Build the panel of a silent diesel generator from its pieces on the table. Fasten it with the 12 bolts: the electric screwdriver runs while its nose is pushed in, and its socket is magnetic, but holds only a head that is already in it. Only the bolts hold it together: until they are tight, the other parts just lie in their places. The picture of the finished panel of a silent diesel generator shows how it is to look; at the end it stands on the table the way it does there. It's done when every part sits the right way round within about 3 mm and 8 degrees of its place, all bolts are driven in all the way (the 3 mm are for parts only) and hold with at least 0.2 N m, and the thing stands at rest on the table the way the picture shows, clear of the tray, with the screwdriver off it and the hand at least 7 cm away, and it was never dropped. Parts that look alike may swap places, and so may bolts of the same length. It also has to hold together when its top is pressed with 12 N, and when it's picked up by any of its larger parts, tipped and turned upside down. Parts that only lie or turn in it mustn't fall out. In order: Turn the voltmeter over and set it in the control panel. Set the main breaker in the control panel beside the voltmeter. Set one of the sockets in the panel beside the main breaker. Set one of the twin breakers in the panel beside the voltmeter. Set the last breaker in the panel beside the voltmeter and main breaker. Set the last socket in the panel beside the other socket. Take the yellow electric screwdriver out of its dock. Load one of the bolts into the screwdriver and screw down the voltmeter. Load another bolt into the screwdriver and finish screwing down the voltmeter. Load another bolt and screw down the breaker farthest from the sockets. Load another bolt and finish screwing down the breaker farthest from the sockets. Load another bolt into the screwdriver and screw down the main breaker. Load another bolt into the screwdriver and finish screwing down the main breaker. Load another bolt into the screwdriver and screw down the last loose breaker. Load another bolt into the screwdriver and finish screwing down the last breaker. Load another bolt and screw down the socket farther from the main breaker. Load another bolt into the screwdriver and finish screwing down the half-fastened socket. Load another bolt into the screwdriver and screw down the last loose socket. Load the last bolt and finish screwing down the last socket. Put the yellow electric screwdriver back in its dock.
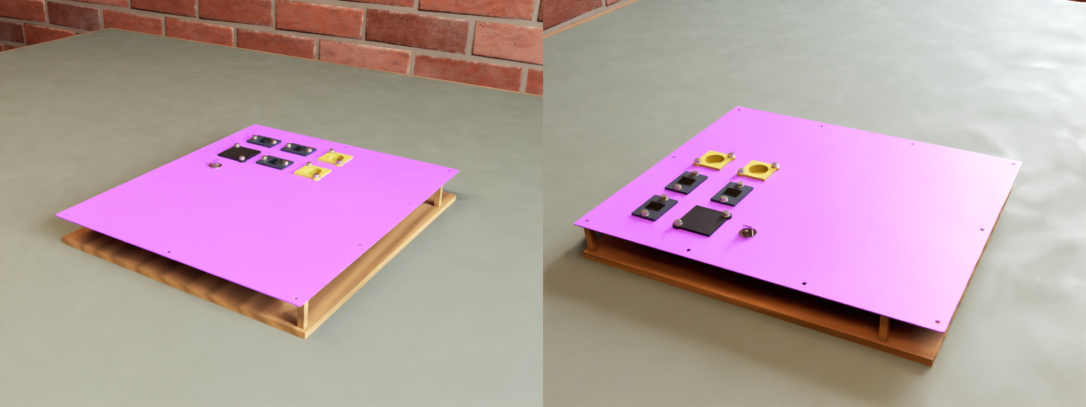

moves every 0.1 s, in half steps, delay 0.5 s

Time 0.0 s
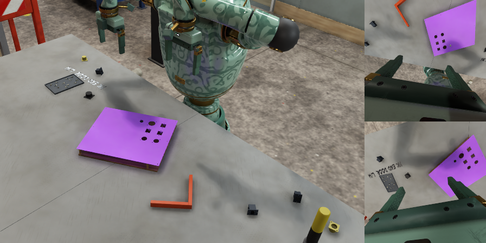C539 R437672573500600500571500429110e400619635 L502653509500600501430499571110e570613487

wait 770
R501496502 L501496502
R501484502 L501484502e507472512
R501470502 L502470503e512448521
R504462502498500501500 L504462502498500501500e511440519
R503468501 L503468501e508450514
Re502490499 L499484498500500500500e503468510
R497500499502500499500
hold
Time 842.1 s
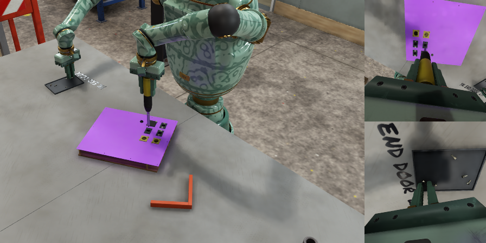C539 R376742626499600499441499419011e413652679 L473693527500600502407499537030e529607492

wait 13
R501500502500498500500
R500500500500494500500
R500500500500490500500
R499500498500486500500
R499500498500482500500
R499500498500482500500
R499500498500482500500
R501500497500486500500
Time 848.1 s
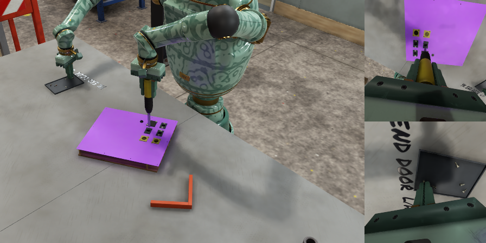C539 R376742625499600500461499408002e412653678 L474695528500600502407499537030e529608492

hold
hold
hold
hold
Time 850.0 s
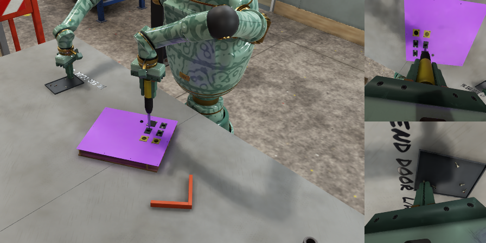C539 R376742625499600500460499408002e412653678 L474696528500600502407499537030e529608492

L504500502
hold
L499500503
hold
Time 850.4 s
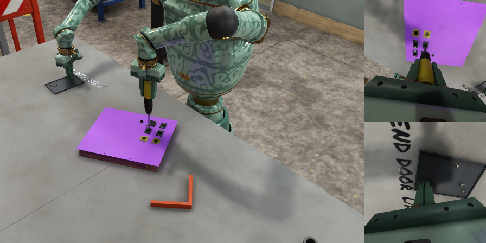C539 R376742625499600500460499408002e412653678 L473697527500600502407499537030e528608492

hold
hold
hold
hold
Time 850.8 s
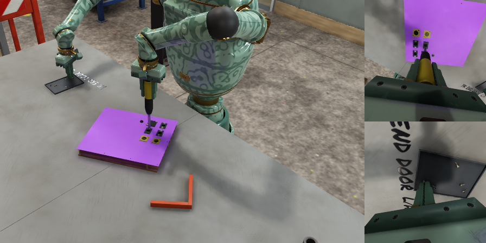C539 R376742625499600500460499408002e412653678 L474697528500600502407499537030e528609492

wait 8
L500500500
L500506500
L501510502
L501510502
L503508501
L502508499
L500510500
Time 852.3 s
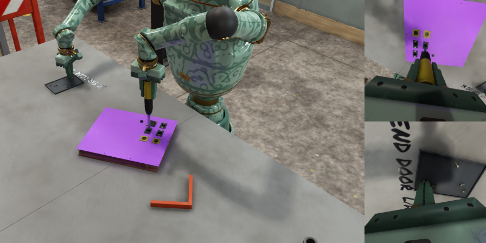C539 R376742625499600499461499408002e412653678 L473697528500600502407499537030e528609492

hold
L501510502
hold
L502510499
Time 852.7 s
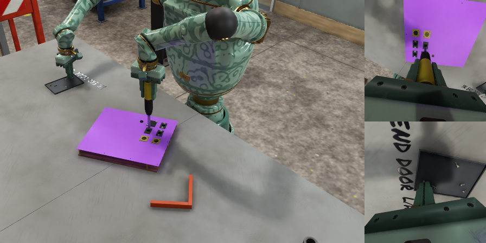C539 R376742625499600499461499408002e412653678 L474698528500600501407499537030e528609492

hold
L502512499
hold
hold
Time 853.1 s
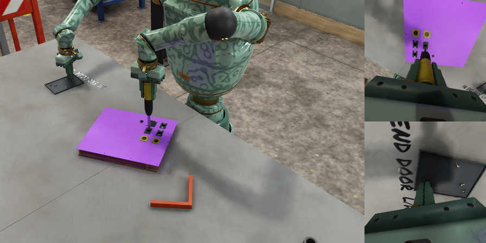C539 R376742625499600499461499408002e412653678 L473698528500600501407500537030e527609492

hold
hold
hold
hold
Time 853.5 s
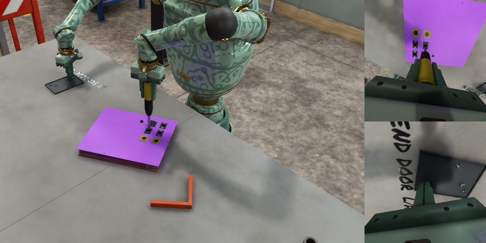C539 R376742625499600499461499408002e412653678 L473698528500600502407499537030e527610492

hold
hold
L501512502
hold
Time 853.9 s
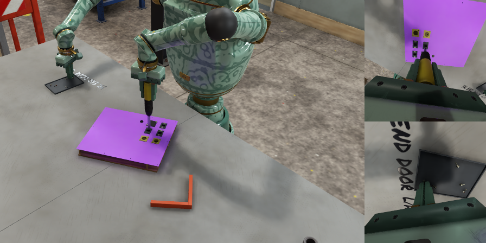C539 R376742625499600499461499408002e412653678 L473699528500600502407499537030e527610492

hold
hold
hold
hold
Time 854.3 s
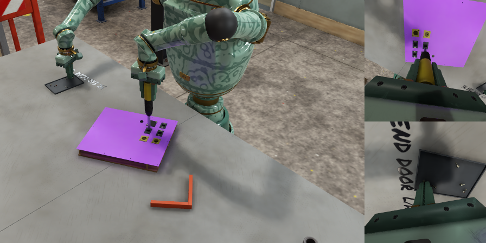C539 R376742625499600499461499408002e412653678 L473699528500600502407499537030e527610492

hold
hold
L502512499
hold
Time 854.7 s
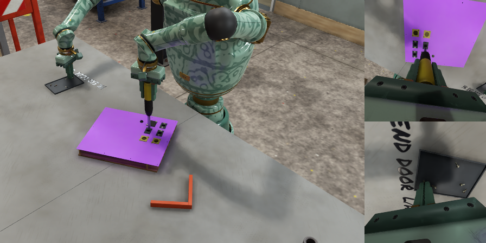C539 R376742625499600500460499408002e412653678 L473699528500600501407500537030e527610492

hold
hold
hold
hold
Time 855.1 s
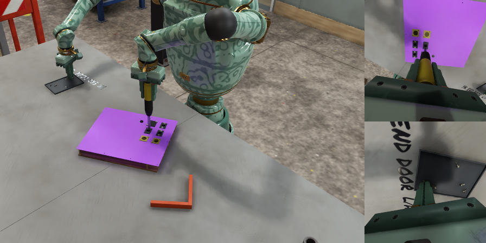C539 R376742625499600499460499408002e412653678 L473699528500600501407500537030e527610492

hold
L500512500
hold
hold
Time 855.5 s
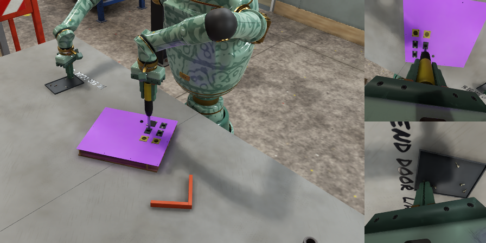C539 R376742625499600499460499408002e412653678 L474699528500600501407499537030e527610492

hold
hold
hold
hold
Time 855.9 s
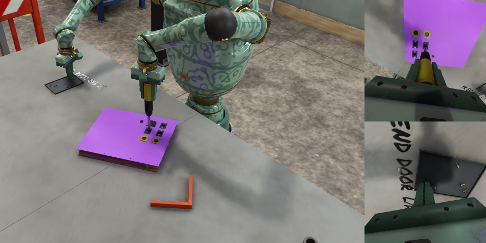C539 R376742625499600499461499408002e412653678 L473699528500600501407500536030e527610492

hold
hold
Le494494506
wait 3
L502512499
hold
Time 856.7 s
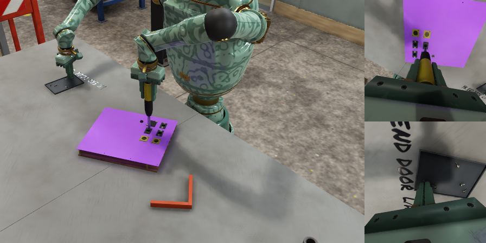C539 R376742625499600499460499408002e412653678 L473699528500600501407500537030e527610492

hold
hold
hold
hold
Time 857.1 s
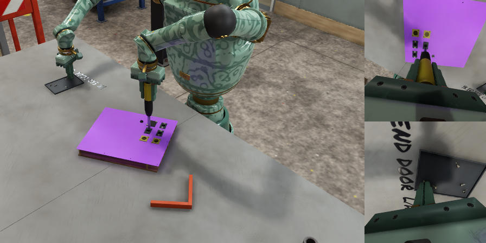C539 R376742625499600500460499408002e412652678 L473699528500600501407500537030e526608493

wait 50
R500498500
R500490500 L502502499
R499480498 L502492499
R501464497 L502474499
R504452495499500498500 L502460499
R513452487497502495500 L497454495
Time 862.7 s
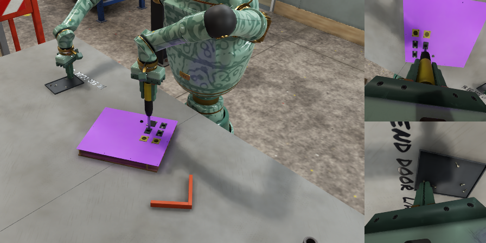C539 R376742625499600499460499408002e412652678 L473699528500600501407499537030e527608493

R520462474493504492500 L491460489
R534474452487504487500 L478464476
R549482434483506482500 L470466465
R557490424481508479500 L464470456500502500500
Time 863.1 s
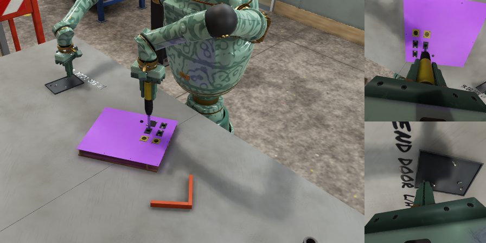C539 R376737625499600499460499408002e413651680 L474697527500600502407499537030e528607493

R561494419479508477500 L464474452
R562496416478508476500 L465478453
R563496414478508476500 L468482461
R563494414478508476500 L477486474
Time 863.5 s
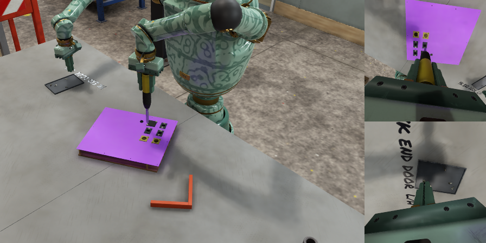C539 R381729619505600494458497409002e413648680 L471688525500600502407499537030e530603494

R565494414478508476500 L489488486
R565492414480508475500 L496492493500502500500
R564492415480508475500
R561492415479508473500
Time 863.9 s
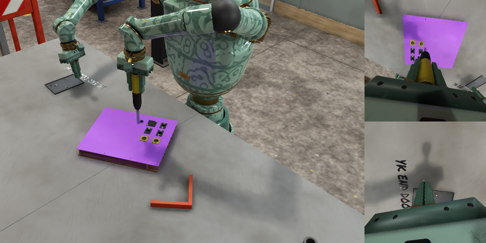C539 R392727604518596481453492412002e411652676 L464683516500600502407500538030e529604493

R562494416479508473500 L501498502498500501500
R563492418480506475500e499538459
R563492418482506474500
R560492417482506474500
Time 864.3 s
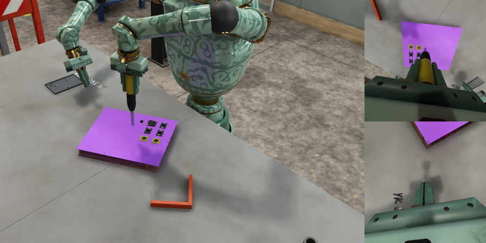C539 R407726583536586464445488417002e409658669 L460680510500600502408499538030e528605494

R560490417482506474500
R560490417482506474500
R560492417482506474500
R559492416481506472500
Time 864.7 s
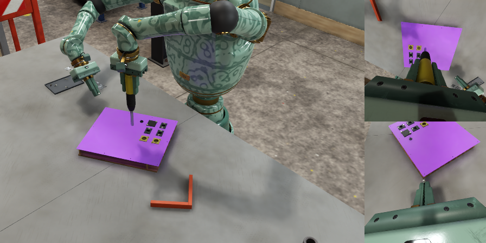C539 R419724567548573452439488422002e409666660 L460680510500600502408499539030e528605494

R558492414481506472500
R557492420485506474500 L503498501
R552492427486504476500
R548496436487502482500
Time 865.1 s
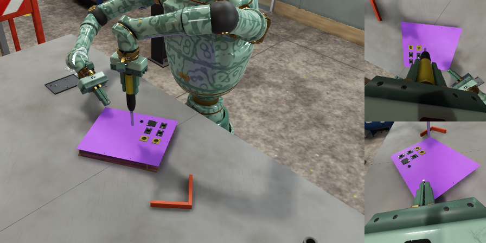C539 R434722546560553440434492426002e411677649 L460680510500600502408499538030e528605494

R544504446491502489500
R539510456
R534512463
R525510476
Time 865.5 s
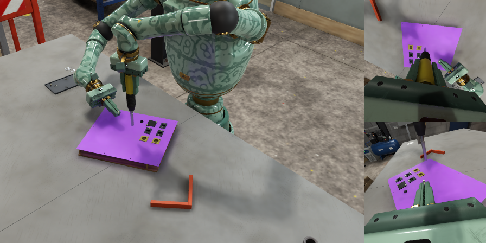C539 R445721530566534433430496429002e419688635 L460680510500600502408499538030e528605494

R515506486
R507504496
hold
R501500502
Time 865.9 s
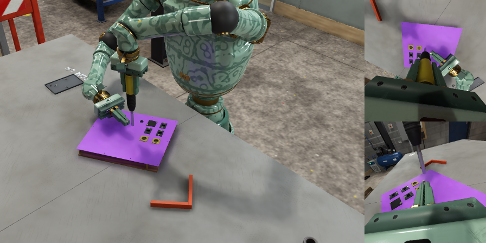C539 R456721516569520430429499429002e426694624 L460681510500600502408499538030e528605494

hold
hold
hold
hold
